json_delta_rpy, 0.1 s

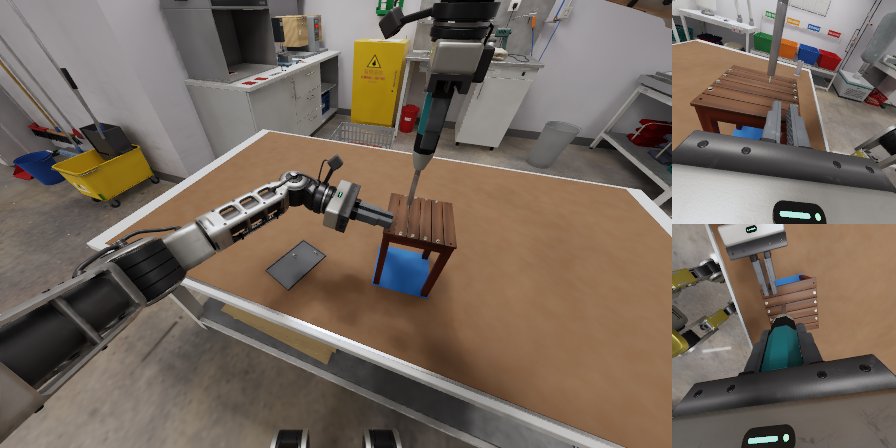R 478 -149 383, 1 -1 -100, 96 -27 1, 34. L 465 -105 211, -29 -94 -17, -96 29 0, 10. Base. Head 0 44. Camera 122 0 530, 72 0 -70, 0 -100 0

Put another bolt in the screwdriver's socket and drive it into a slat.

{"right": {"position": {"x": 8.1, "y": -16.9, "z": -0.7}, "grip": 0.01}}
